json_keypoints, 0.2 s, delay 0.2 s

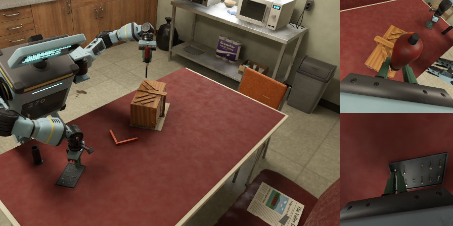R 480 -57 23, 0 -1 -100, 58 -81 1, 6. L 262 626 327, 51 -49 -71, -68 -73 1, 33. Base. Camera 1482 -586 1174, -51 63 -59, 73 68 8
{"right": {"points": [479.9, -56.1, 143.0, 472.5, -46.2, 23.0, 487.6, -67.4, 23.1]}, "left": {"points": [200.8, 684.9, 411.4, 244.4, 607.3, 326.8, 280.4, 645.6, 326.5]}, "base": [0.0, 0.0, 0.000]}

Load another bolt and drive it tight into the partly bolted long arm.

{"right": {"points": [480.1, -56.0, 141.4, 472.3, -45.3, 21.3, 488.5, -68.1, 21.5]}, "left": {"points": [200.9, 684.8, 408.8, 248.2, 610.8, 324.2, 277.3, 641.9, 324.0]}}
